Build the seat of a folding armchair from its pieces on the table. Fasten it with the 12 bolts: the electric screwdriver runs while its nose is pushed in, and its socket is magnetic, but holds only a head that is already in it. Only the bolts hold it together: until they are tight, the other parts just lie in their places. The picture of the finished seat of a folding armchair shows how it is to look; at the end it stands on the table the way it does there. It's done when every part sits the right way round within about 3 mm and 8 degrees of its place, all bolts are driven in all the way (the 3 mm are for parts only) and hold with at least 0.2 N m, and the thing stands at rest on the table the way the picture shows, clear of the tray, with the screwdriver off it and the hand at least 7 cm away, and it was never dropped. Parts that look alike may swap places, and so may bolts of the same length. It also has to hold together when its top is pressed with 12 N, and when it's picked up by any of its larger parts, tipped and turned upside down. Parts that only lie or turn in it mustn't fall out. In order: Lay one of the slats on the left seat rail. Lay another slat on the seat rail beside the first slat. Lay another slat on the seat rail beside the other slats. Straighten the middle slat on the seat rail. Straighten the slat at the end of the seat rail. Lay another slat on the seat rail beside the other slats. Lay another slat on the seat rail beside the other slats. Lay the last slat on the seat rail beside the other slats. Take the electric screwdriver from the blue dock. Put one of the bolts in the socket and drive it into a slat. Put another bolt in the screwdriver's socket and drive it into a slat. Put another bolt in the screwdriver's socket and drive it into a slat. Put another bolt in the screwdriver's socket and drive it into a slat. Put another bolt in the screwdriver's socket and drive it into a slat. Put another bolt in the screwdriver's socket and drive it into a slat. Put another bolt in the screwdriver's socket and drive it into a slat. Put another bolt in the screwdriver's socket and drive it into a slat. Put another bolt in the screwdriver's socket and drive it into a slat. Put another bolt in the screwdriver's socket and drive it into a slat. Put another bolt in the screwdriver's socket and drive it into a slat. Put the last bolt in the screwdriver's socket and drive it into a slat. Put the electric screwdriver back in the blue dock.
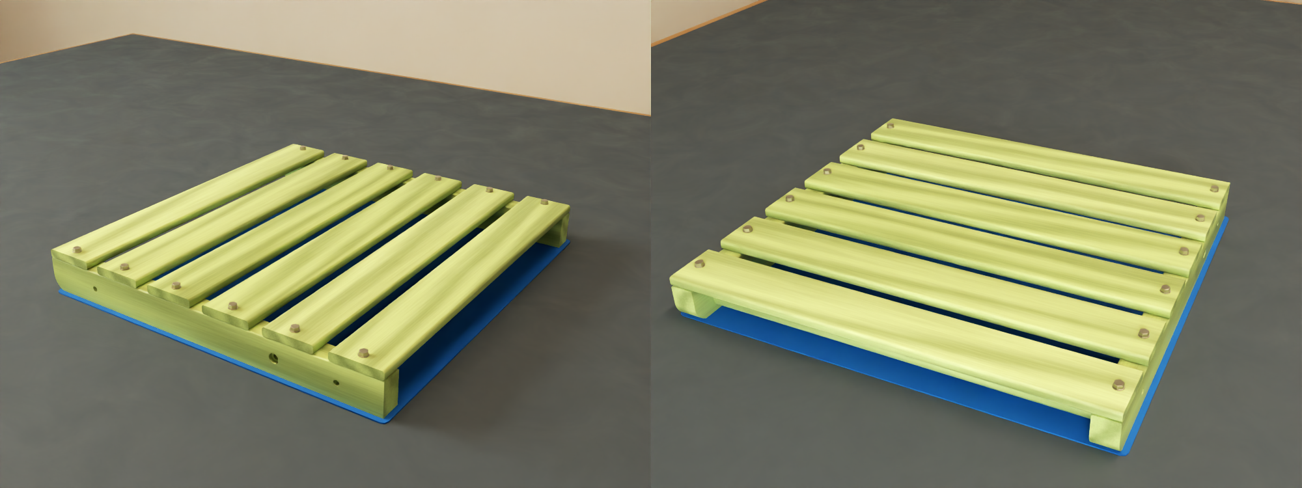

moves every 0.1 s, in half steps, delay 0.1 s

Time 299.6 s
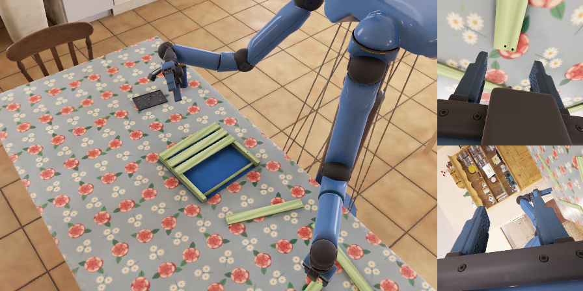C547 R464770564521516403528594521058e531769621 L589835414513598516424499566058e604778481

hold
hold
hold
hold
L500500500
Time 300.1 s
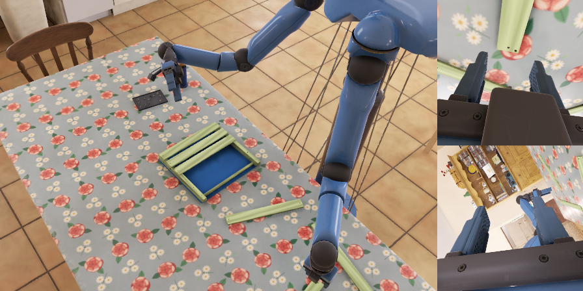C547 R464770564521516403528594521058e531769621 L589834413514598516424500565058e604778481

hold
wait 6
L499500498
L488504486497500503500
L474510469494500507500
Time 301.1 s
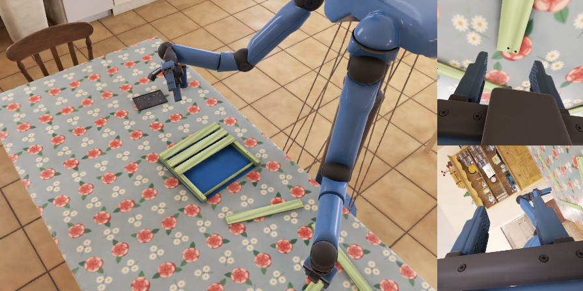C547 R464770564521516403528594521058e531769621 L589835413514598515424500565058e604778480

L457516448491500508500
L445518433487500509500
L438520427486500512500
L439522425486500512500
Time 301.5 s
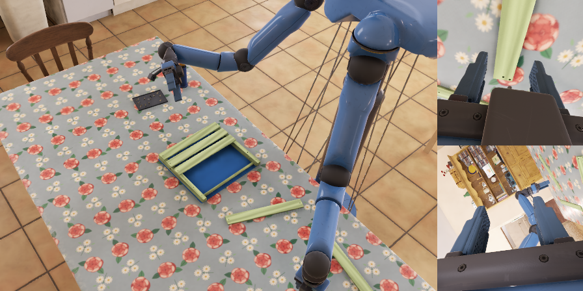C547 R464770564521516403528594521058e531769621 L577839399506600507424500565058e599772470

L452526438486500511500
L465532456489500507500
L480534475494500505500
L490530491
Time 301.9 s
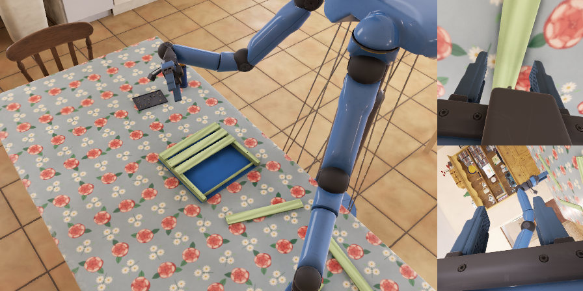C547 R464770564521516403528594521058e531769621 L568846388501600501424500565058e594763460

L499522498
L500514500
L500512500
L500510500
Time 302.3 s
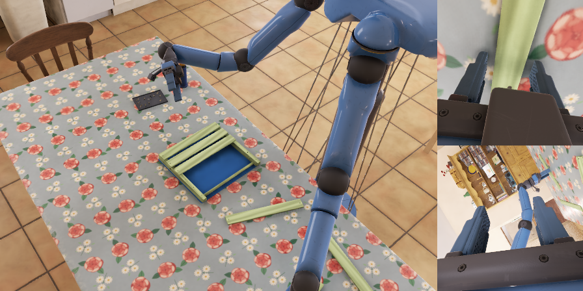C547 R464770564521516403528594521058e531769621 L568850388500600500424500565058e593761457

L500506500
hold
L500502500
L502502501500500500467
hold
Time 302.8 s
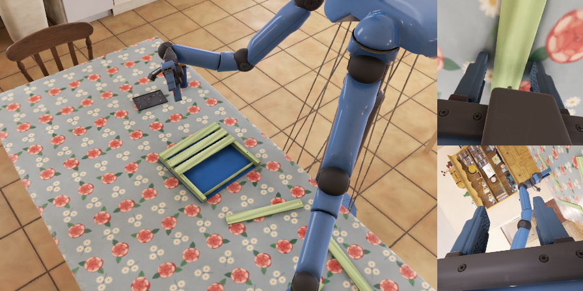C547 R464770564521516403528594521058e531769621 L568851388500600500424500565058e593760457

hold
hold
hold
hold
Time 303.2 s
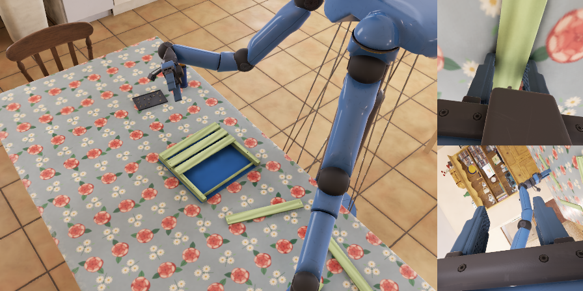C547 R464770564521516403528594521058e531769621 L568851388500600500424500565039e593760457

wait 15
R501500498501500498500 L500500500
R511510493505500489500 L500482500
R524522484512500474500 L499460502
R538534476516498459500 L492440521504502507500
R551542469522498448500 L484428545508506515500
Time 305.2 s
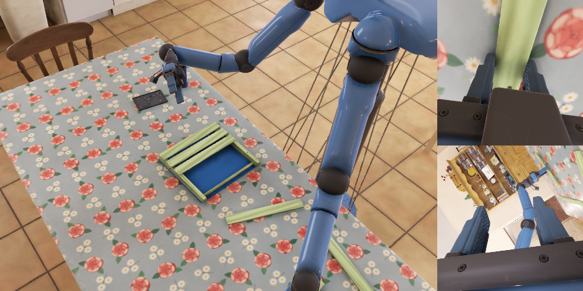C547 R467773561523518404540588527058e534771619 L568845389500600500424500565039e595766462

R558548465525498443500 L475440570514510523500
R561546464526498439500 L463464589519512529500
R561546462526498439500 L459480603522514532500
R560550459526498439500 L459484609521514533500
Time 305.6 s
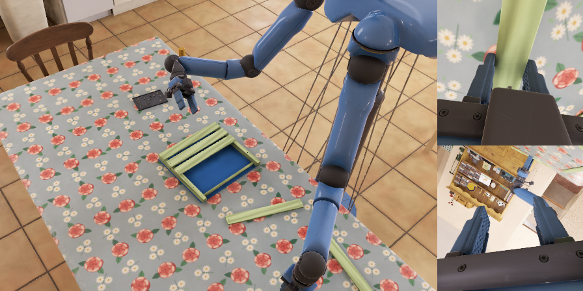C547 R480783553534523409573555541058e540775615 L561834405482598511431479570039e599775475

R558548459527498437500 L457482608521514533500
R559546461527498437500 L456480606523514534500
R559544461526498439500 L454480605523514534500
R560546459526498439500 L456482606521514535500
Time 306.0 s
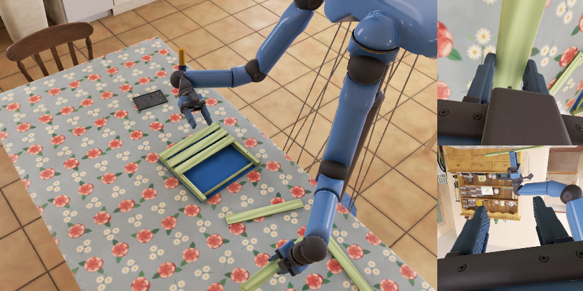C547 R494794544546522414587507548058e545777612 L552830429461587529447453571039e603781488

R562546460526498439500 L458480606521514535500
R561546462526498439500 L460476607523514534500
R559546461526498439500 L462474606523514534500
R559546461526498439500 L465476604521514535500
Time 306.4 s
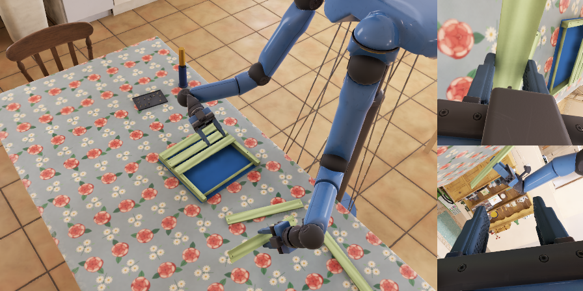C547 R507804535556514418578457546058e548778608 L543825452445570546469432566039e607785500

R558544461526498439500 L463476604521514535500
R555540462525498443500 L463476602521514533500
R545532469519498456500 L465476602521514533500
R531522480514500469500 L465474602523514534500
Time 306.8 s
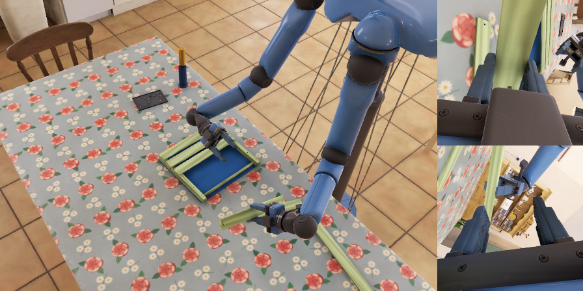C547 R520814527561503421549420535058e549777603 L535820475436547561495418557039e611786510

R515510490507500483500 L465474602523514536500
R505504497 L465478602521514535500
L467478599519512533500
L470478593520512531500
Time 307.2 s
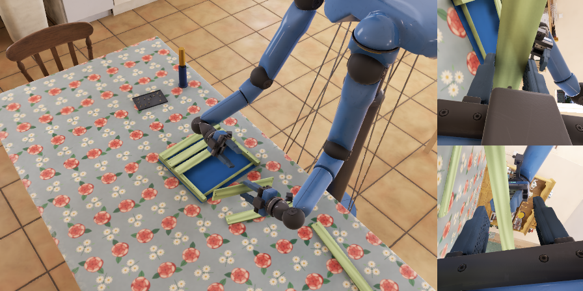C547 R523816525562500421539413531058e549777602 L528815494435522572519413545039e613787515

L476482572518510524500
L484488547512506516500
L493492525506502508500
hold
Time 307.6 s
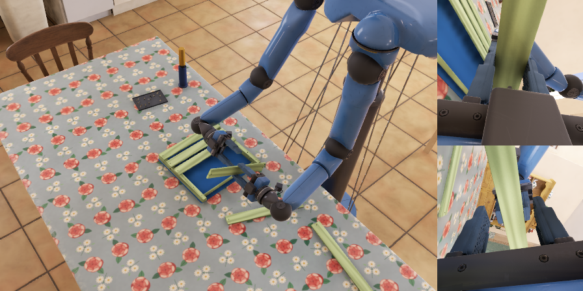C547 R523816525562500421540414531058e548777602 L523812510438502579538413532039e614787517

hold
L498500499
hold
hold
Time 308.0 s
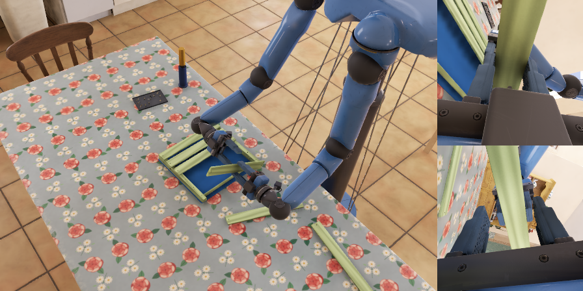C547 R523816525562500421540414531058e549777602 L523811511438500579539413531039e615787517

hold
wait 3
R504500495
R514500481501500498500
R523498471502498499500
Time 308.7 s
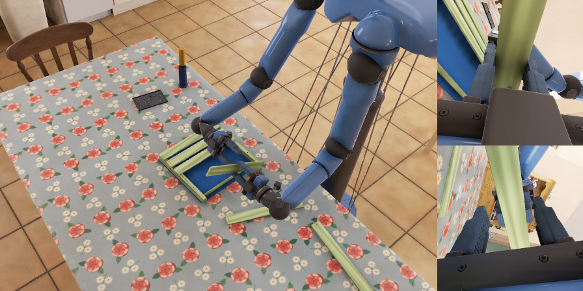C547 R524816523562500421539413531058e549777602 L523811511438501579539413531039e615787517

R526498470
R523498471500500500500
R519500477
R515500484
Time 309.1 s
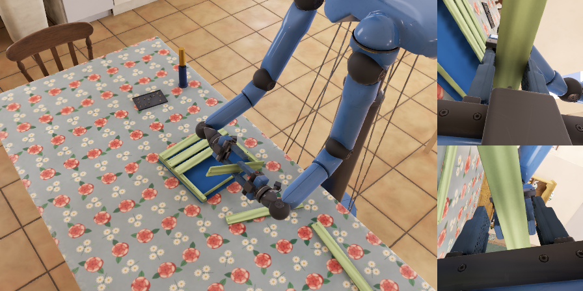C547 R529816517562501422539413530058e552778600 L523811511438500579539413531039e615787517

R509500490
R504500495
hold
hold
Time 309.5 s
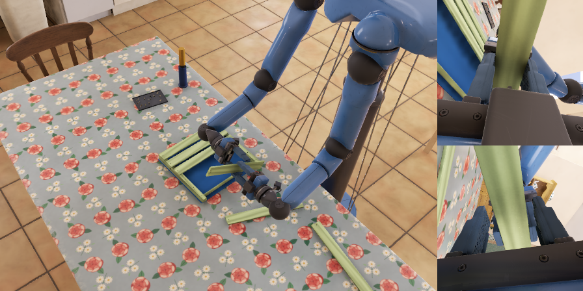C547 R530816515562500422539413530058e552778600 L523811511438501579539413531039e615787517

R501500498500500500467
hold
hold
hold
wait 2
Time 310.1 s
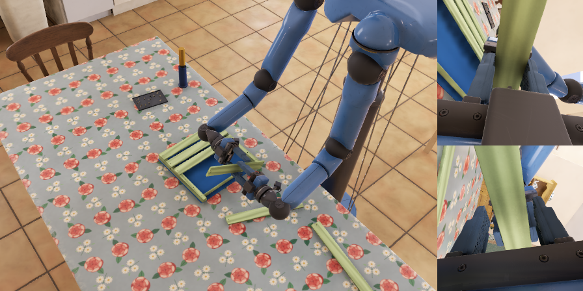C547 R530816515562500422539413530058e552778599 L523811511438501579539413531039e615787517

hold
hold
hold
hold
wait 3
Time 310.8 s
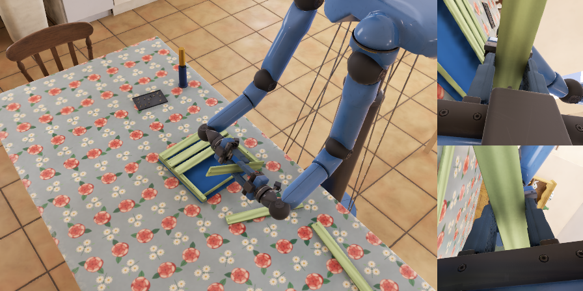C547 R530816515562500422539413531039e552778599 L523811511438501578539413531039e615787517

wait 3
L502498501500500500519
hold
R500500500
hold
hold
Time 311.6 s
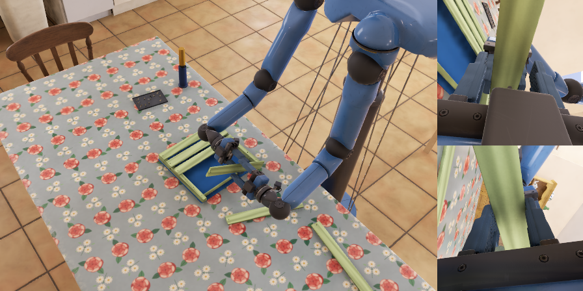C547 R530816515562501422539413530039e552778599 L523811511438501578539413531058e615787517

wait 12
R498500506506502502500
R494504515519504508500
R486508525533508516500
R479510535544512521500
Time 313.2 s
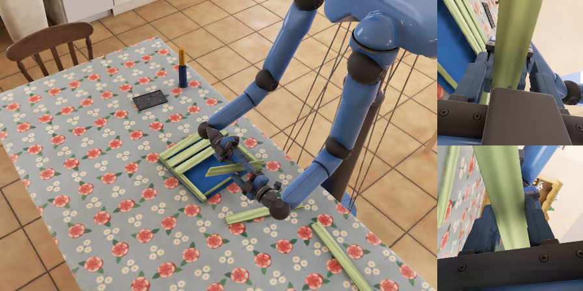C547 R529817517560511421543412521039e558781604 L523811511438501578539413531058e615787517

R475512543551514524500 L507500492
R472516544555514527500 L518500474
R470520543555514527500 L530504457499498496500
R470524543555514525500 L539508445498494487500
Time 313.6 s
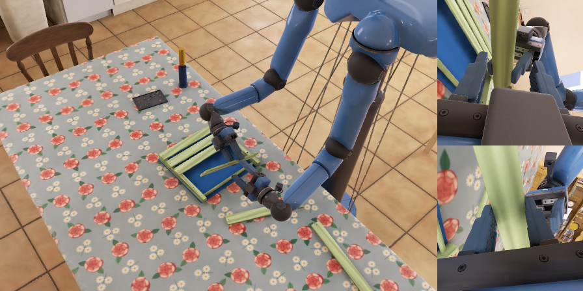C547 R523820527546552428559422482039e565784609 L525811508438501578538413532058e614787517

R470526545555514525500 L547518433493486473500
R469528549557514527500 L553530422490478455500
R470534552557512527500 L559536420489472445500
R471538554555512525500 L566536419488468442500
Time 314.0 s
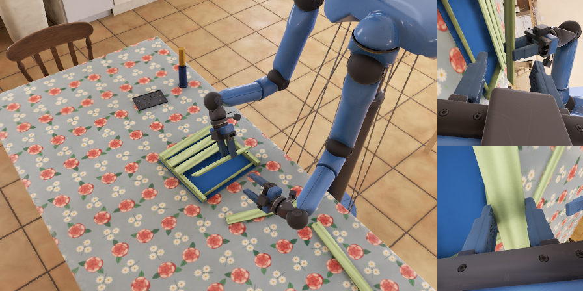C547 R517825536528581449567445450039e567784609 L535815494432517571517409538058e615787518

R471536554555514525500 L570534419489466445500
R472536552553512524500 L573530417491466447500
R477530541544510519500 L576528420490464449500
R486520527531506514500 L581528424490462449500
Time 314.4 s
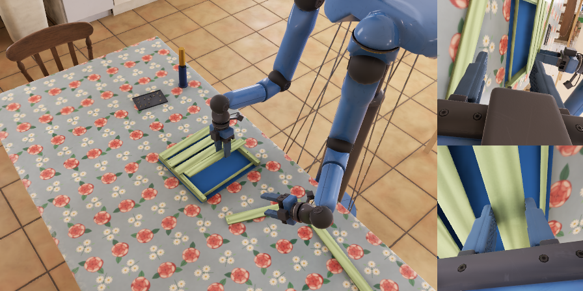C547 R510834549505599488567488426039e567784606 L552823474432554548464417543058e616787522

R492510514518502510500 L588528430491460452500
R498504506 L590526435491456453500
L594524438490454455500
L596522437490452455500
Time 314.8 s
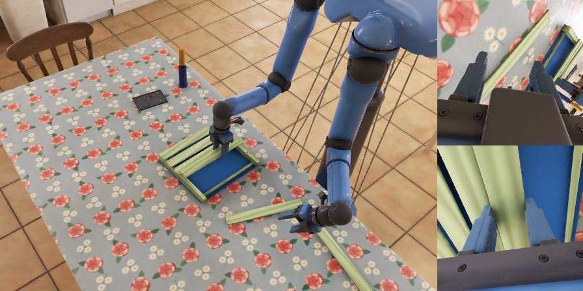C547 R508836552499600500565500424039e567784605 L571829459444579524426439529058e616787524

R500500500 L598522437490450455500
L601522442488448457500
R500500500 L603524449486446456500
L605524456486446456500
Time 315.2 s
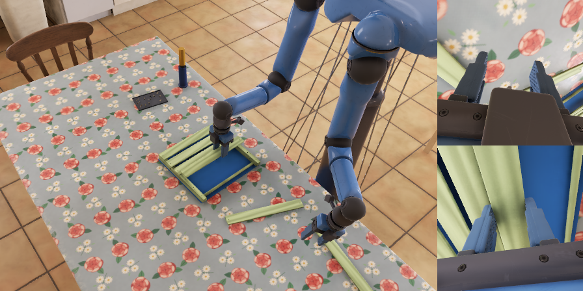C547 R508836552499600500566500424039e567784605 L593834446467595500405467500058e615786525

L606522460487446459500
L602518466486448462500
L585514473487456467500
L558510482490468476500
